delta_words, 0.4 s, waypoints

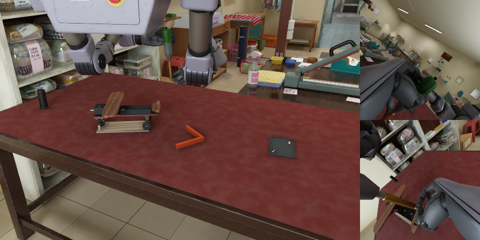R -41 424 1292, -78 46 -43, -33 29 90, 0, tips 15 39 108, 21 51 109, 5 44 68, -12 41 61, -27 39 55. L -55 232 1268, 53 11 -84, -84 20 -50, 27, tips 16 -25 124, 22 -67 126, 5 -67 125, -13 -66 122, -31 -62 110. Base. Camera 1391, 0 43 90, 100 1 0

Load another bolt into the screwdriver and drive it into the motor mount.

R right 0t502503499i500496497m500500499r500500500l500500500 L up 1 close 15t504467488i499519494m500510496r498504499l500500500
